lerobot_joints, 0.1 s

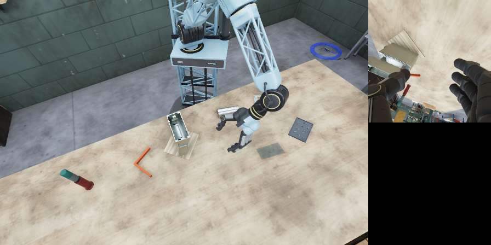R joints -31 39 8 95 -39 65 11, 672 286 227, 16 -50 -85, 67 69 -28, 87, tips 0 -53 177, 30 57 179, 0 57 179, -30 57 179. Torso joints 506. Base. Camera 1110 251 970, -53 -20 -82, -21 97 -10
{"j1.pos": -31.2, "j2.pos": 38.7, "j3.pos": 7.9, "j4.pos": 95.2, "j5.pos": -38.9, "j6.pos": 64.6, "j7.pos": 11.0, "grip.pos": 57, "thumb_x.pos": 0.0, "thumb_y.pos": -52.9, "thumb_z.pos": 176.8, "index_x.pos": 30.3, "index_y.pos": 57.4, "index_z.pos": 178.7, "middle_x.pos": 0.0, "middle_y.pos": 57.4, "middle_z.pos": 178.5, "ring_x.pos": -30.3, "ring_y.pos": 57.4, "ring_z.pos": 178.5, "t1.pos": 505.5, "forward.pos": 0.0, "left.pos": 0.0, "turn_left.pos": 0.0}

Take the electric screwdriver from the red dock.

{"j1.pos": -29.1, "j2.pos": 41.4, "j3.pos": 7.3, "j4.pos": 92.6, "j5.pos": -43.7, "j6.pos": 66.5, "j7.pos": -0.4, "grip.pos": 64, "thumb_x.pos": 0.0, "thumb_y.pos": -60.0, "thumb_z.pos": 176.1, "index_x.pos": 30.3, "index_y.pos": 57.9, "index_z.pos": 178.1, "middle_x.pos": 0.0, "middle_y.pos": 58.7, "middle_z.pos": 177.6, "ring_x.pos": -30.3, "ring_y.pos": 58.0, "ring_z.pos": 177.9, "t1.pos": 505.5, "forward.pos": 0.0, "left.pos": 0.0, "turn_left.pos": 0.0}
